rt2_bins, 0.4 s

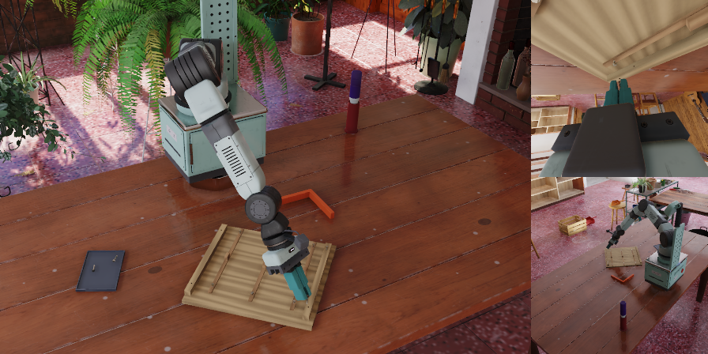R 636 -78 58, 51 18 -84, -35 94 0, 6. Camera 1553 -698 1068, -73 42 -54, 48 88 2

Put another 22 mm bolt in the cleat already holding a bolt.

0 130 129 126 129 128 128 254
